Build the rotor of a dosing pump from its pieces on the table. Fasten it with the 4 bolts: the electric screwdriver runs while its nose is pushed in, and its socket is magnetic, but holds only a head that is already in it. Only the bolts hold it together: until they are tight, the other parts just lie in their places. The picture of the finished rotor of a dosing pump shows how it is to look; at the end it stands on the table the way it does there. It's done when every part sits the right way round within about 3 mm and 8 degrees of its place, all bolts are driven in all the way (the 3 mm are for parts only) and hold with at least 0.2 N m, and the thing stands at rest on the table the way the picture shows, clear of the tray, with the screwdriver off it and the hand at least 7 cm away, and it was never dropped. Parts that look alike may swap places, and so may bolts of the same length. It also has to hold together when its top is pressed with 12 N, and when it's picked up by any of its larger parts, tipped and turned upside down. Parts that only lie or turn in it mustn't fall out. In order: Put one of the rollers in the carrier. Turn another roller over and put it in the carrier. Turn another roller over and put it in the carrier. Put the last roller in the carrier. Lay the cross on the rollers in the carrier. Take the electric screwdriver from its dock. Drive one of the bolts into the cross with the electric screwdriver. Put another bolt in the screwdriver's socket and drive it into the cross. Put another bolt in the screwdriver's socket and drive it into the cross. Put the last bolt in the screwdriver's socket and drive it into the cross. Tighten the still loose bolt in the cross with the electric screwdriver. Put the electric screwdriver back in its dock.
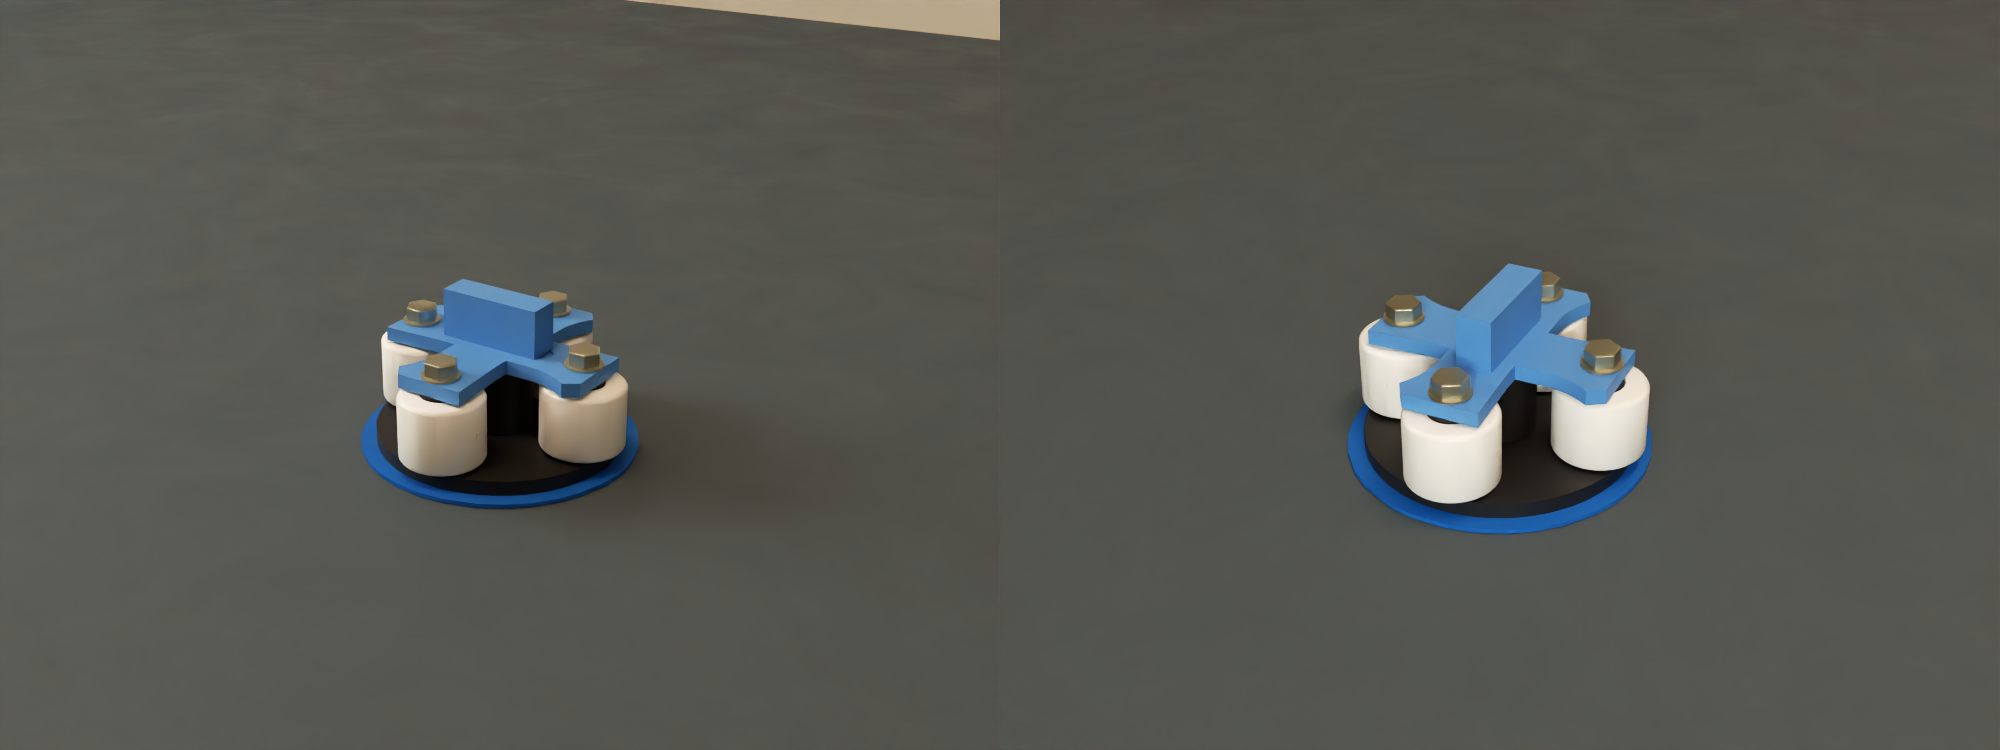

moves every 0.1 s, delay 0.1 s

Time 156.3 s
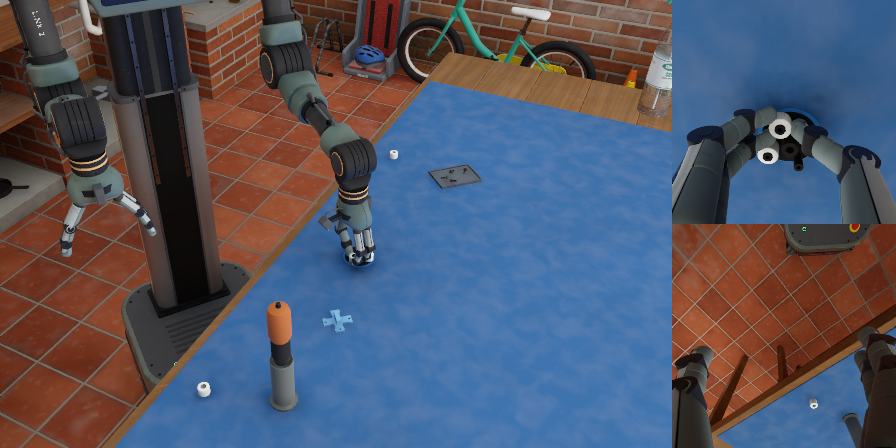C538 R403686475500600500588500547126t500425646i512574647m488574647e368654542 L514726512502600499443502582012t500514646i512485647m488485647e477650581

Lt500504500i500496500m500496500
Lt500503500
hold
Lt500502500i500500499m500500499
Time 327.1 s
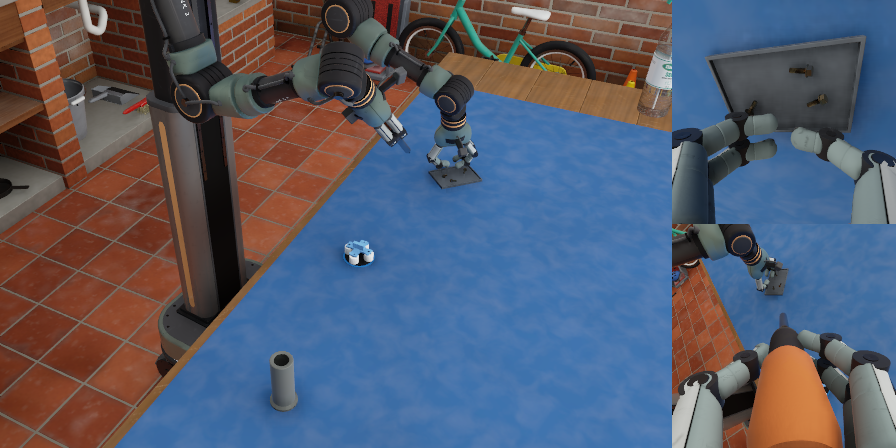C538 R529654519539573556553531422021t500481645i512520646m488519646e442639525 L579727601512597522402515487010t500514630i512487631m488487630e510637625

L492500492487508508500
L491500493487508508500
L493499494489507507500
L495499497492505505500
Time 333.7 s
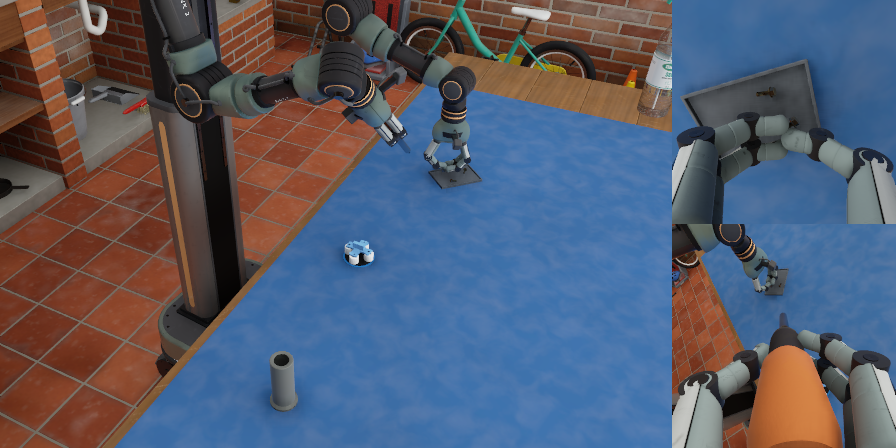C538 R529654519539573556553531422021t500481645i512520646m488519646e442639525 L575727596499600499400499500000t500507628i512495630m488496630e510638631

hold
hold
hold
hold
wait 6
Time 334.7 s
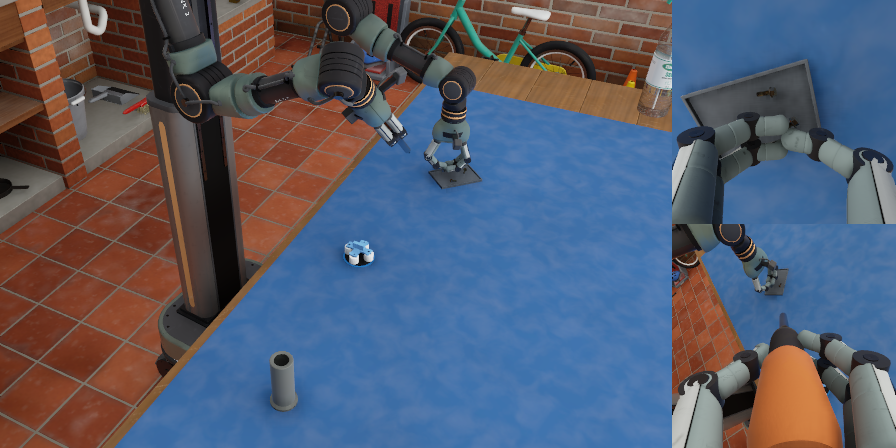C538 R529654519539573556553531422021t500481645i512520646m488519646e442639525 L575727596499600499400499500000t500507628i512495630m488496630e510638631

L499494500
L500486500
L497474496498499501500
L491464490495498504500
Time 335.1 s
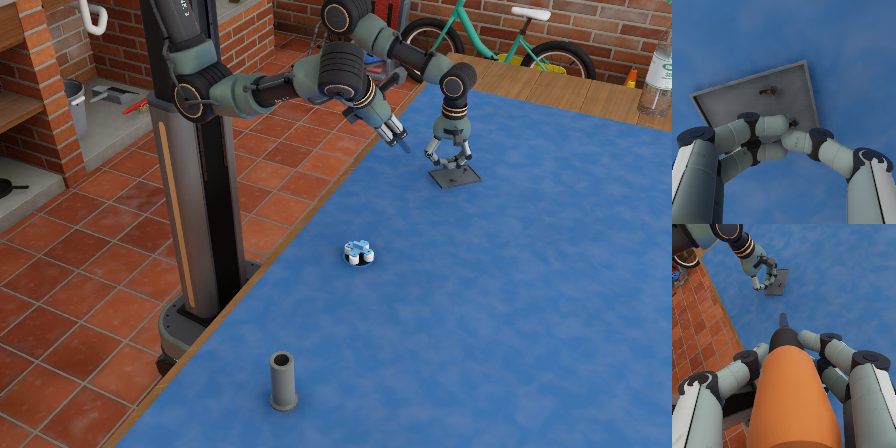C538 R529654519539573556553531422021t500481645i512520646m488519646e442639525 L575723596499600499400499500000t500507628i512495630m488496630e510639632

L484462479491496508500
L480465469487495512500t500498500
L477469462485494515500
L477471461484494515500
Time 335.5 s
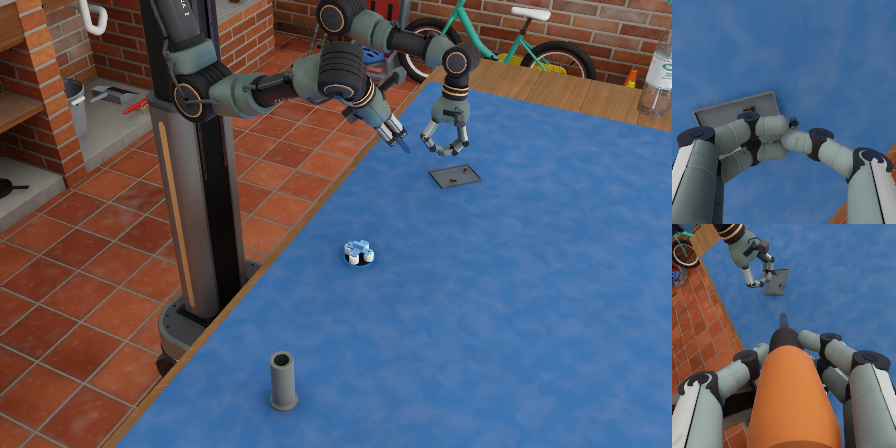C538 R529654519539573556553531422021t500481645i512520646m488519646e442639525 L568709585488598484401487495000t500506629i512495630m488496630e507640634

L476471459483494516500
L476471460484494515500i500503498
L476470460484494515500m500502499
L475471461483494515500
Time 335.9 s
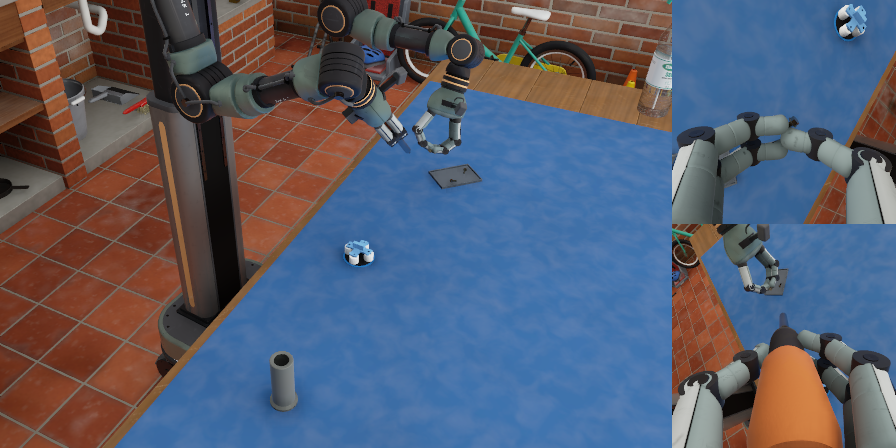C538 R529654519539573556553531422021t500481645i512520646m488519646e442639525 L558696568470587461407464492000t500506629i512495630m488496630e508639631

L476479463485495514500
L477489462487495512500
L482499470492497507500
L487506481496498503500
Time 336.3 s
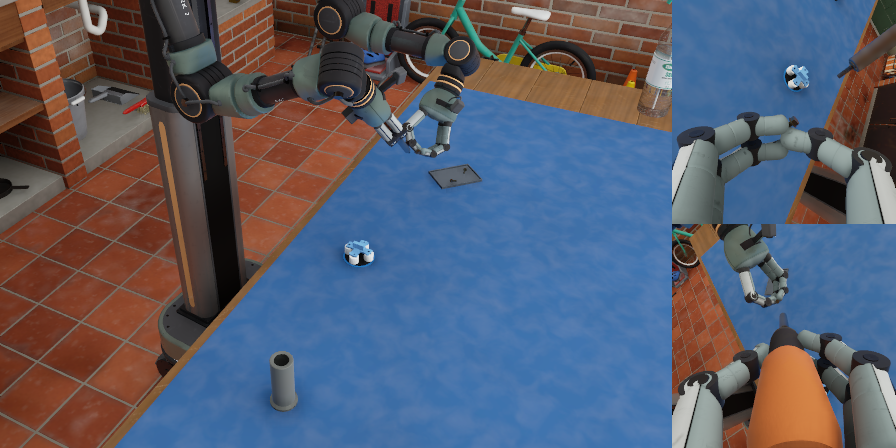C538 R529654519539573556553531422021t500481645i512520646m488519646e442639525 L548689551459571443416446494000t500506629i512495630m488497630e506639627

L493507491
L496503498
hold
hold
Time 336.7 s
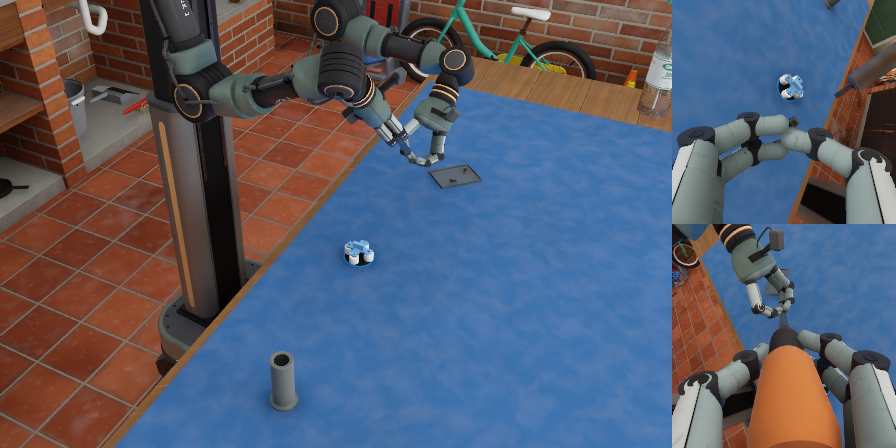C538 R529654519539573556553531422021t500481645i512520646m488519646e442639525 L546691547458569441417445494000t500506629i512495630m488497630e504639624

hold
hold
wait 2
B499501503
B495505516
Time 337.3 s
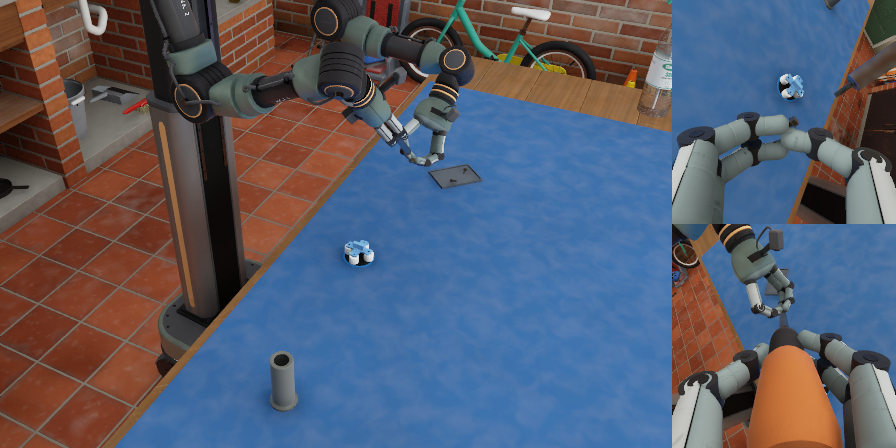C538 R529654519539573556554531422021t500481645i512520646m488519646e442639525 L546691547458569441417445494000t500506629i512495630m488497630e504639624

B489511534
B484517550
B482519557
B483518554
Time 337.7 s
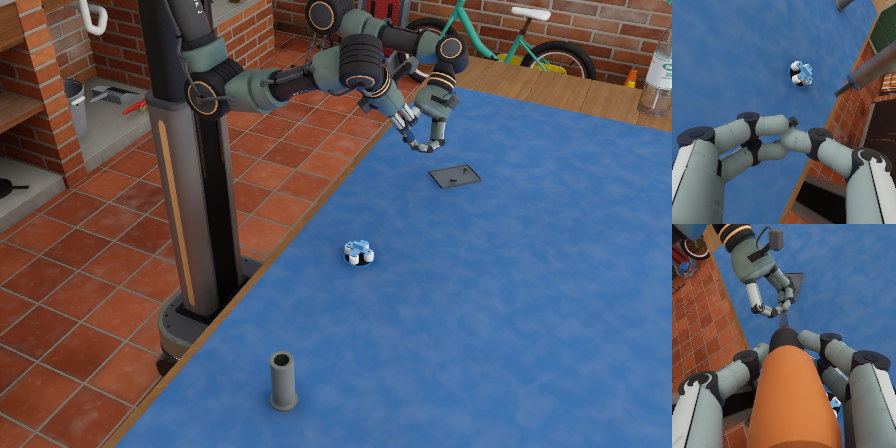C538 R535654535533573560562532428021t500481645i512520646m488519646e447639532 L549691565465569437418445485000t500506629i512495630m488497630e500639635

B487513541
B493507522
hold
hold
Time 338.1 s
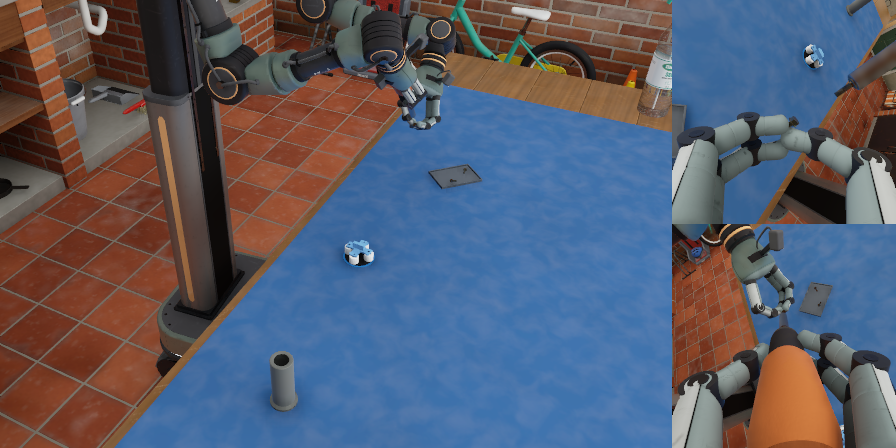C538 R539653554527573563569531434021t500481645i512520646m488519646e454639541 L550691585472569433420445477000t500506629i512495630m488497630e494639650

hold
hold
hold
hold
